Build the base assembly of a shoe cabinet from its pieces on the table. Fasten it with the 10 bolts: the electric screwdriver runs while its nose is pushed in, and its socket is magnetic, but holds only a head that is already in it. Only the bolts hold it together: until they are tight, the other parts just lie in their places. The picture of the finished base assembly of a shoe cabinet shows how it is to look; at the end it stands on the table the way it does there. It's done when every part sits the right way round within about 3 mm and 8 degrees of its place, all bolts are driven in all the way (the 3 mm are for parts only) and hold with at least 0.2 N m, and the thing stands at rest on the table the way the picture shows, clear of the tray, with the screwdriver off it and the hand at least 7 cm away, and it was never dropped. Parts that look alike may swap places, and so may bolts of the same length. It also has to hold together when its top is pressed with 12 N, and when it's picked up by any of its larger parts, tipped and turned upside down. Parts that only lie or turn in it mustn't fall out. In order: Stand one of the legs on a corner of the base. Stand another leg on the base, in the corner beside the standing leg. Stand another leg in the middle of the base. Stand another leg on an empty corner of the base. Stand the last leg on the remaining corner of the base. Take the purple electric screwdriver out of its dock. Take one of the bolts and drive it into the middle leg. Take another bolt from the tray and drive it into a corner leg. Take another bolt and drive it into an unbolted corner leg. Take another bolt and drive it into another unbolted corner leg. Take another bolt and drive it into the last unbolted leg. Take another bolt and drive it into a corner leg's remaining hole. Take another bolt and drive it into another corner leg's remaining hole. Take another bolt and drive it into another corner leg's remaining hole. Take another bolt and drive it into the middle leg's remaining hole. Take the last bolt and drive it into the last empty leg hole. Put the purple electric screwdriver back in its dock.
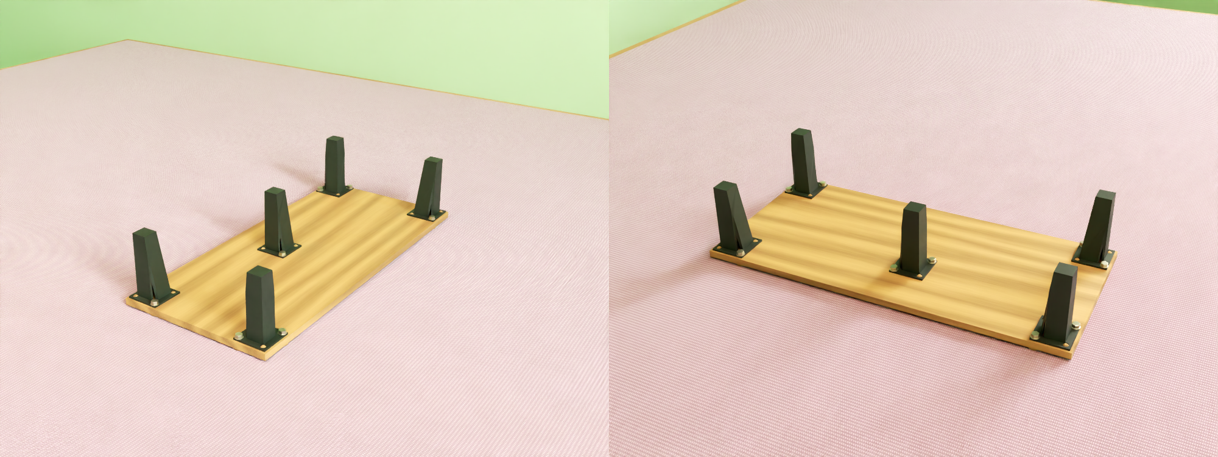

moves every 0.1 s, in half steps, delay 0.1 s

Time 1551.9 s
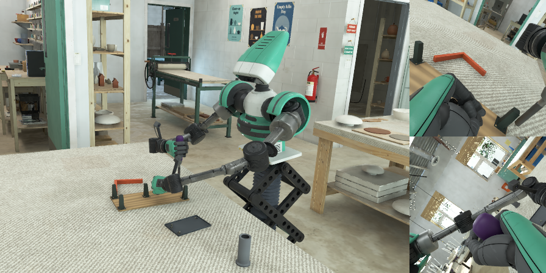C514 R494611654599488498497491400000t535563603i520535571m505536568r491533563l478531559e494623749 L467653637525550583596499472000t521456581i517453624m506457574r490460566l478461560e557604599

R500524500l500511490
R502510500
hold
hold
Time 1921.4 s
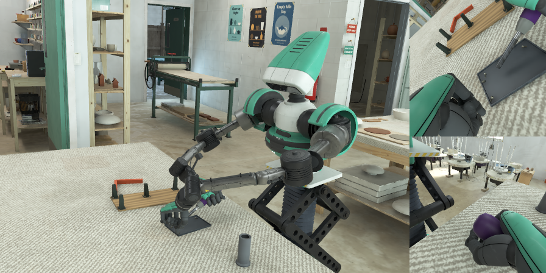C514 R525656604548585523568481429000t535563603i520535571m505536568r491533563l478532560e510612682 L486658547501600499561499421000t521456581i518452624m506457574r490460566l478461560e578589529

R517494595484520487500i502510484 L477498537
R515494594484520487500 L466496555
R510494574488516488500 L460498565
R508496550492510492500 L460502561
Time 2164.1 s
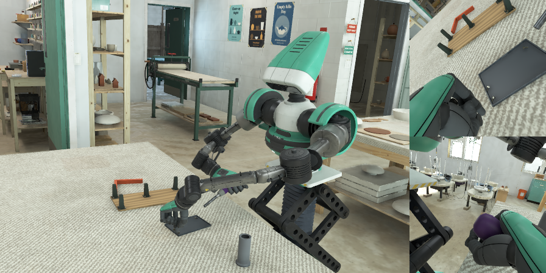C514 R548649607560580502551463422000t535563603i520535571m506536568r491533563l478532560e522620704 L485657547501600500561499421000t521456581i517452624m506457574r490460566l478461560e578589531

R498552504
R498532502m500509489
R500512500
R500502500
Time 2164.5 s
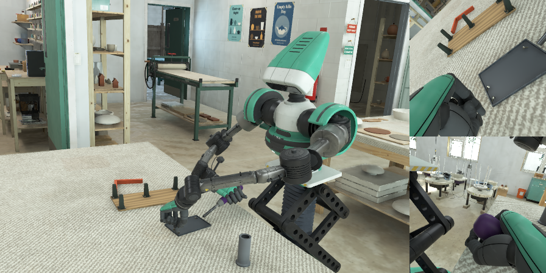C514 R548657608560580502551463422000t535563603i520535571m505536568r491533563l478532560e524622704 L485657547501600500561499421000t521456581i517452624m506457574r490460566l478461560e578589531

Rm501509489
hold
hold
Rl500510488
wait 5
Rm502509489
hold
hold
hold
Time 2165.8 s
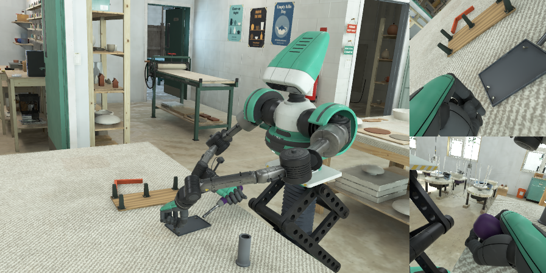C514 R548657608560580502551464422000t535563603i520535571m506536568r491533563l478532560e524622704 L485657547501600500561499421000t521456581i517452624m506457574r490460566l478461560e578589531

hold
hold
Rl500511489
Rm501509489
hold
Rr498511492
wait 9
Rr499512492
hold
hold
Rl499510490
hold
hold
hold
hold
hold
hold
hold
Rl500510489
hold
hold
hold
hold
hold
hold
hold
hold
Ri502510483
hold
hold
hold
hold
Rr499512492
hold
hold
hold
hold
Rl501511489
hold
Rm500509489
Rl500510489
hold
Rm501509489
hold
Rl499510489
hold
hold
hold
hold
hold
hold
hold
hold
Rm502509489
hold
Rr499511492
hold
hold
hold
hold
Rm501509489
hold
hold
hold
hold
hold
hold
hold
hold
Rl500510488
hold
Ri501510484
hold
hold
hold
Rr498512492
hold
Rl500511489
hold
hold
hold
hold
Ri502510484
hold
hold
hold
hold
Rr499512493
hold
hold
hold
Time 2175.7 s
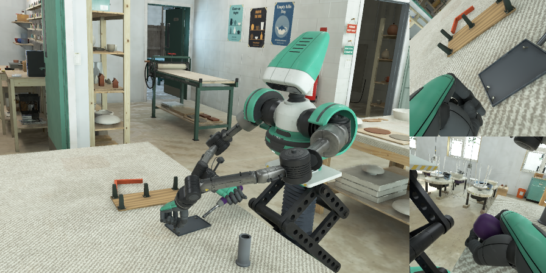C514 R548657608560580502551464422000t535563603i520535571m506536568r491533563l478532560e524622704 L485657547501600500561499421000t521456581i517452624m506456574r490460566l478461560e578589531

hold
Rr499511492 L498500506
Rl499510489 L495502518
L485502535
L474500553
L472504557
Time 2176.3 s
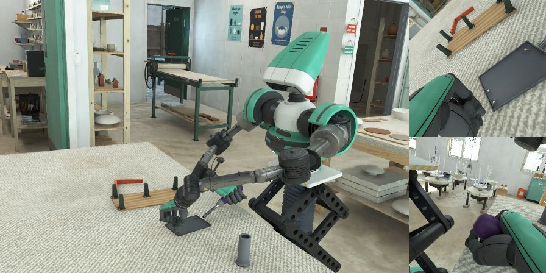C514 R548657608560580502551464422000t535563603i520535571m506536568r491533563l478532559e524622704 L483658552501600500561499421000t521456581i517452624m506457574r490460566l478461560e575589534

L479512545
Rl500511490 L493518526498498500500
L500516512
L506512504
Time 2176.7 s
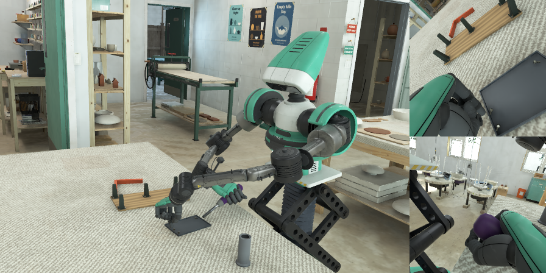C514 R548657608560580502551463422000t535563603i520535571m506536568r491533563l478532560e524622704 L480661560501600499561499421000t521456581i517452624m506456574r490460566l478461560e573591537

L510506502
L510504504
L506504504i499497501
L504504502
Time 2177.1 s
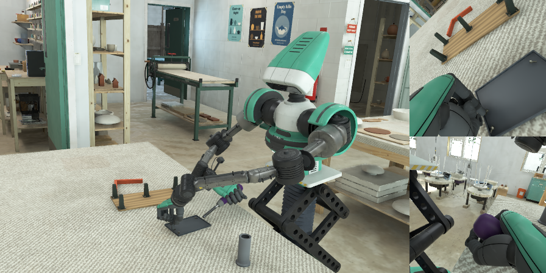C514 R548657608560580502551463422000t535563603i520535571m506536568r491533563l478532560e524622704 L481662560500600499561499421000t521456581i517453624m506457574r490460566l478461560e574591536

L504504502
Rl500510489 L504504502
Ri502510483
R500498500 L502500500i500501500
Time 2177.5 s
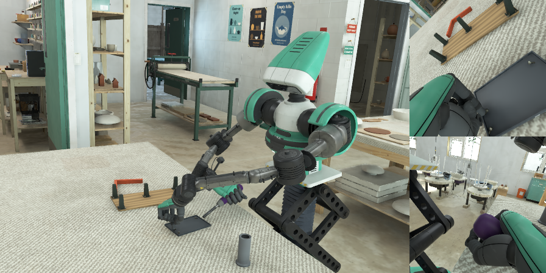C514 R548657608560580502551464422000t535563603i520535571m506536568r491533563l478532560e524622704 L482662561500600499562499421000t521456581i517450625m506456574r490460566l478461560e574591535

L500488500i500499501
L502482490i500502499e502486492
L507478472
L514482453
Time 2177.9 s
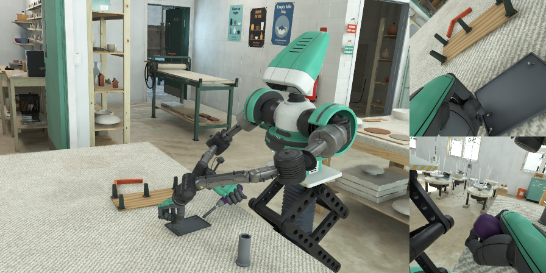C514 R548657608560580502551463422000t535563603i520535571m506536568r491533563l478532560e524622704 L482661560501600499561499421000t521456581i517452625m506457574r490460566l478461560e575590535

L520490441
L520496447i500498501
L513498462
L505498480
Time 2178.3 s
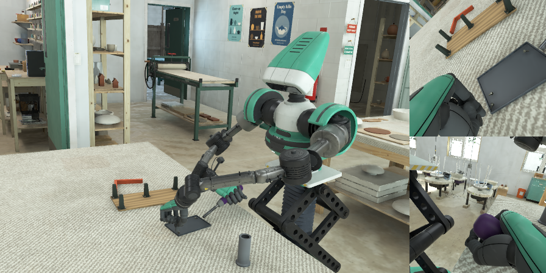C514 R548657608560580502551464422000t535563603i520535571m506536568r491533563l478532560e524622704 L485658549500600499562499421000t521456581i518454624m506457574r490460566l478461560e578589531

L502498492
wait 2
Rl499510489
Rm500509489
hold
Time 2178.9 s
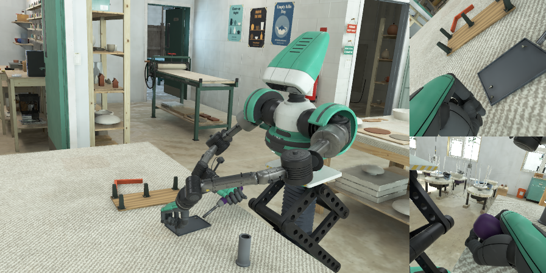C514 R548657608560580502551464422000t535563603i520535571m505536568r491533563l478532560e524622704 L486658547501600499562499421000t521456581i518453624m506457574r490460566l478461560e579589530

hold
Rm501509489l500510489
hold
hold
hold
hold
hold
hold
Rm502509489
hold
hold
hold
hold
hold
hold
Ri502510484
hold
hold
hold
hold
hold
hold
Rm501509489
hold
Rl501510489
hold
hold
hold
hold
hold
Rl500510488
hold
hold
hold
hold
Rl499510489
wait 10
Rl500511489
hold
hold
hold
hold
Ri501510484
Rr498511492
hold
hold
Rl500511490
hold
hold
Rr499511492
hold
hold
hold
Ri502510483l499510489
hold
hold
hold
hold
